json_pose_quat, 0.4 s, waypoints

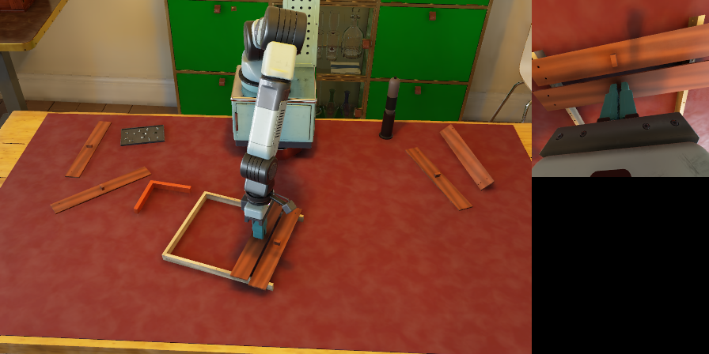R 476 -20 55, 0 0 -100, 96 -29 0, 7. Camera 1525 58 1129, -77 -4 -64, -5 100 -1
{"arm": {"position": [0.476, -0.020, 0.055], "rotation": [0.002, 0.802, 0.597, -0.001], "gripper": 0.007}}

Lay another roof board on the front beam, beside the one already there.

{"arm": {"position": [0.475, -0.019, 0.042], "gripper": 0.000}}
